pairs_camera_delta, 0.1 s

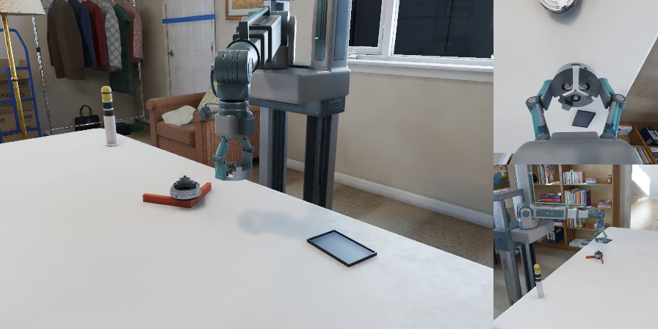R -28 15 907, 0 95 31, 64 -24 73, 75. Base. Camera 405, 0 -95 -31

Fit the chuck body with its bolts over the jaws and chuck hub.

position x=-40 y=-21 z=+29 rotation rx=+0.0 ry=+10.9 rz=+3.6 grip=-11
